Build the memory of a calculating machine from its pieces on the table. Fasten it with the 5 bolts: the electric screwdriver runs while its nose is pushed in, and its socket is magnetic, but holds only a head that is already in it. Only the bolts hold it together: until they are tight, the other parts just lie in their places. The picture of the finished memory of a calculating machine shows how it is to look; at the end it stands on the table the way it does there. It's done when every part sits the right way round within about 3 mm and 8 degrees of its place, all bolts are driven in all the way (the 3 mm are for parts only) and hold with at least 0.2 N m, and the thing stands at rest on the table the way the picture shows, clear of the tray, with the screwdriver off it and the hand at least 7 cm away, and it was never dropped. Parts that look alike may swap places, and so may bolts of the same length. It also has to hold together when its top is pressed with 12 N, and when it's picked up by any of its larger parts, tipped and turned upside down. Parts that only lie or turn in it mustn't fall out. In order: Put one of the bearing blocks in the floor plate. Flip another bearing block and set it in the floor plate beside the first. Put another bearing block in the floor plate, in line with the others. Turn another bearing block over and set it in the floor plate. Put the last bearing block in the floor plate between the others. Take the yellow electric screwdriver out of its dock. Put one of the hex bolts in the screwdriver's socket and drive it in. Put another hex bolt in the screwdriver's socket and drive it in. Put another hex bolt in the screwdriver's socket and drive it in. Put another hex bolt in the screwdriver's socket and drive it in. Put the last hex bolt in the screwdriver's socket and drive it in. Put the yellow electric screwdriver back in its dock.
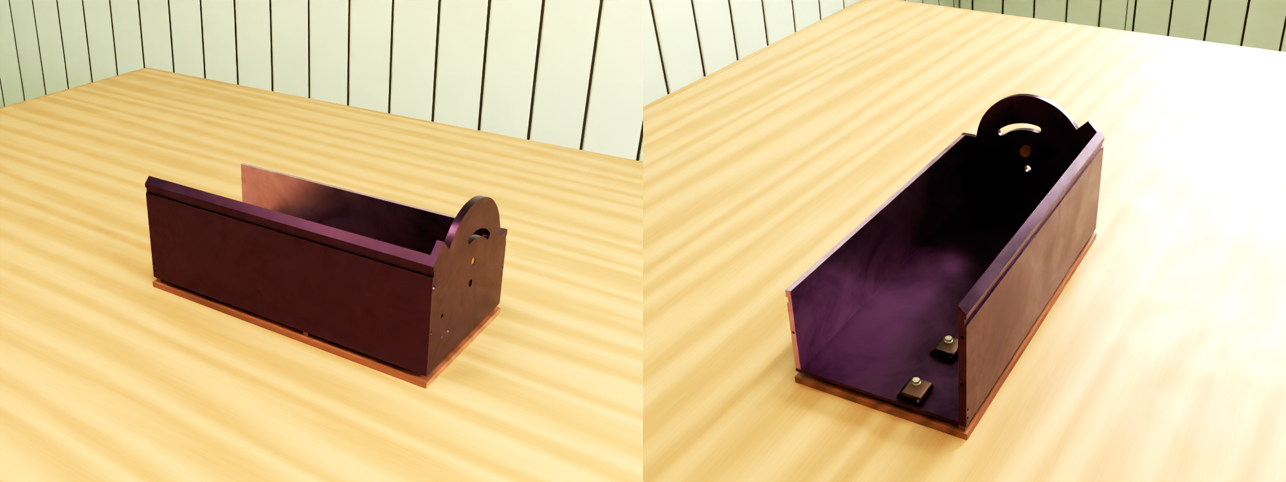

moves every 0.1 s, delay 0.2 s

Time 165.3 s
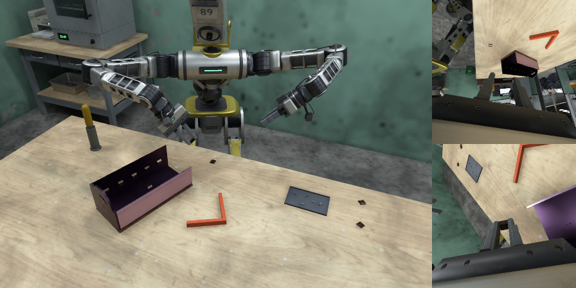C535 R474662481553585502426547451018e389612525 L545648497430571497478474406039e620608562

R452526474499491520500 L536498502502501471500
R453525474499491520500 L536497502502500471500e493487494
R454524475500491520500e515497488 L533496502502500473500
R457522475500491520500 L529496502502500476500
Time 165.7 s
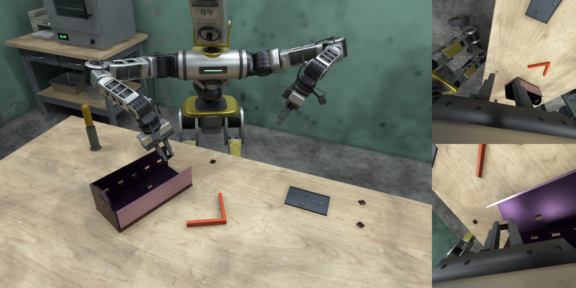C535 R453673471526596507423525440018e392613522 L561647498465593498470487405039e617601561

R460524477500492518500 L524496501501501480500
R464527481500493515500 L519497501501501484500
R471527486500494512500 L513498501501500489500
R477526490500496509500 L508499500500500493500
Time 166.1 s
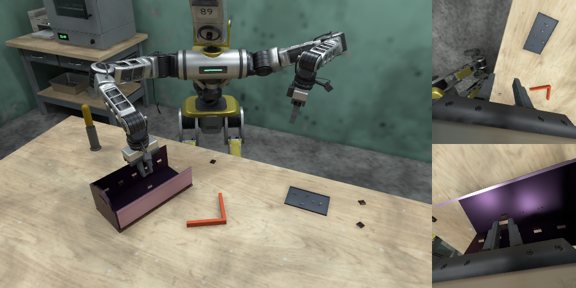C535 R436683462500600510427506432018e398614517 L571645498494600499468497405039e614595559

R486523494500498506500 L504500500
R492520497
R497514499
R498509501
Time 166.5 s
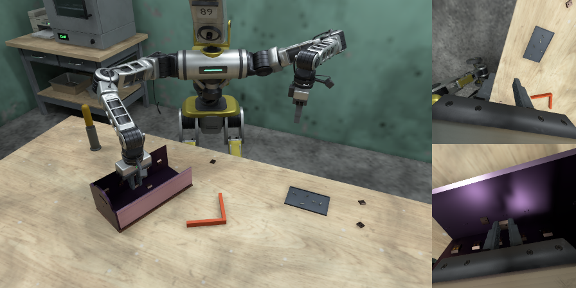C535 R428693459490599510430500429018e401618514 L574645498500600499468499405039e614594559

hold
R500501500
hold
hold
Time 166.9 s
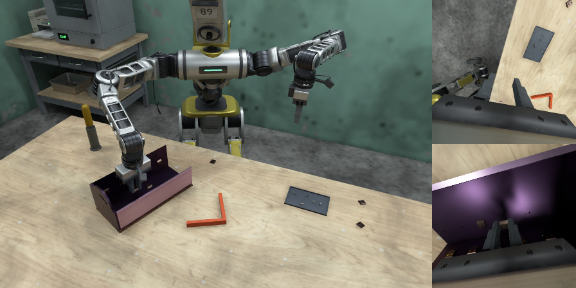C535 R428695459490599510430500429018e401619514 L574645498500600499467499405039e614594559

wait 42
R500501500
R500504500500499500500
R499507500
R499511501
R499512501
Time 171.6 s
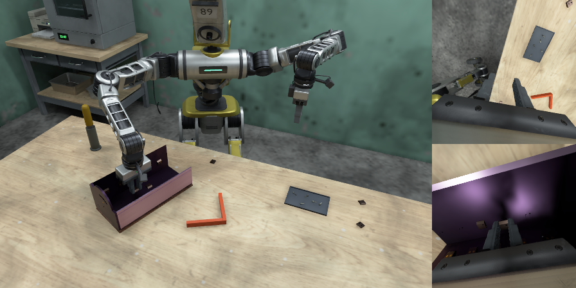C535 R428697459490599510430500428018e401620514 L574645498500600499467499405039e614594559

R500510500
R500507499
R500505500
R500503500
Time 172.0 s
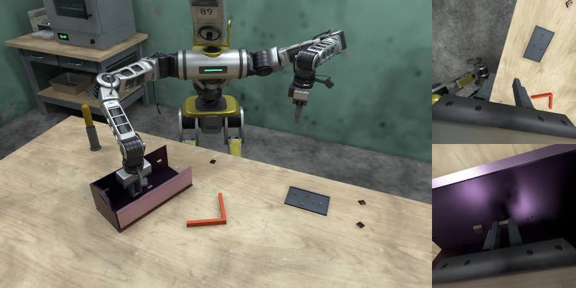C535 R428701459490599510430500428018e401622514 L574645498500600499467499405039e614594559

hold
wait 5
R500502500500500500514
R500502500500500500512
hold
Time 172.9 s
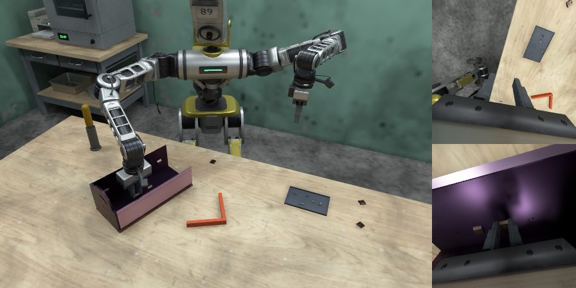C535 R428701459490599510430500428032e402622514 L574645498500600499467499405039e614594559

hold
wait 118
L502500500
R500498500 L505500500500500499500
R500493500 L511499499499501498500
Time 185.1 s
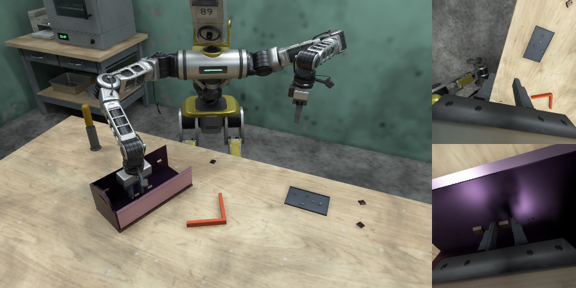C535 R428701459490599510430500428030e402622514 L574645498500600499467499405039e614595559

R501486500500499500500 L519499498499502497500
R503481501500497500500 L527500498498502496500
R507479502500493499500 L535500497497503495500
R510479505500488498500 L543499498496504494500
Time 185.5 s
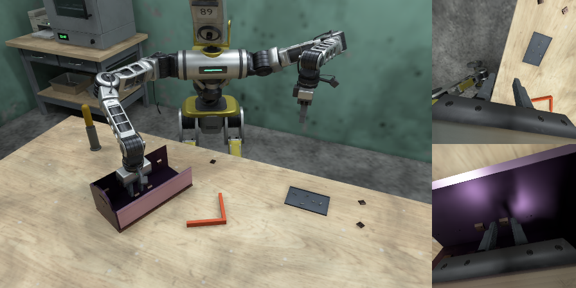C535 R428696459490599510432500427030e401620514 L581645498504600497465499406039e616596561

R514482508501482497500 L549499498495504493500
R517487512501475496500e497490504 L554499498495504492500
R521493516501468495500 L555499498495504492500
R524497520501463495505 L554498498496504492500
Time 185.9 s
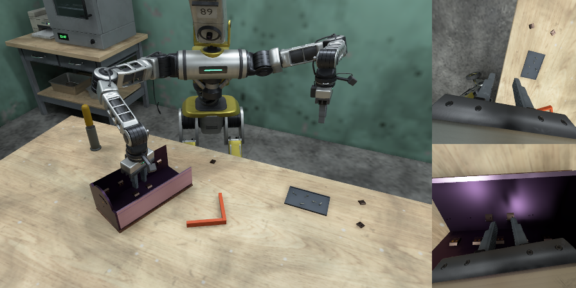C535 R435688463492599507458503409030e399615516 L605644496514598489459496409039e620603568

R527498521501460495500 L553498497496505491500
R527499522501459495497 L554500496495505491500
R528501524501458495500 L555500496495504491500
R528501524500458495500 L556499496496504491500
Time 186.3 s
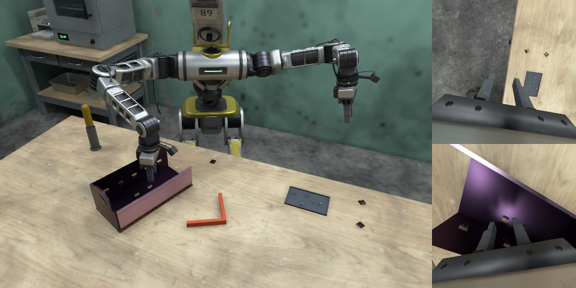C535 R447687472496600505517505402032e398615517 L628644495524595481452495412039e623610574

R527500524499459495500e502498499 L555498496496504491500
R527499524499459496500 L554498497496504490500
R528500524499458496500 L554497498496504490500
R528501524499458496500 L552497497496504491500
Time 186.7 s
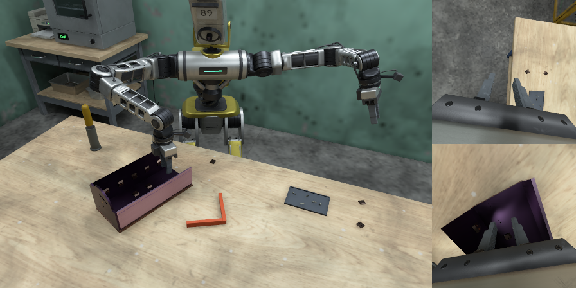C535 R459687483500600502571501430032e398614517 L651643494535590475447497415039e624614576

R527501524498458497505 L549497496496504492500
R527500523497459497503e510498494 L543498497496504492500
R528500523497459497500 L534499497497503493500
R527500523496458497500 L525500497498502495500
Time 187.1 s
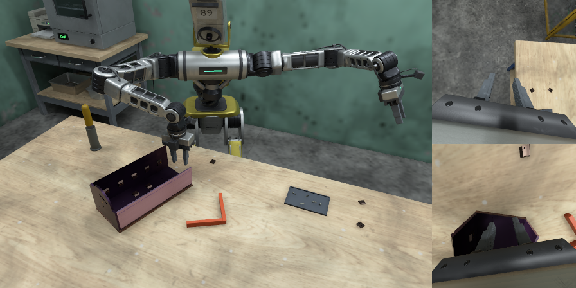C535 R469688491503600500597497477036e401615515 L669642492542585469442499418039e624615576

R527501523496458498500 L516500497499501497500
R527501523496459498500 L509499498499501498500
R528501523496459498500e520498491 L504499499
R527502522495460498500
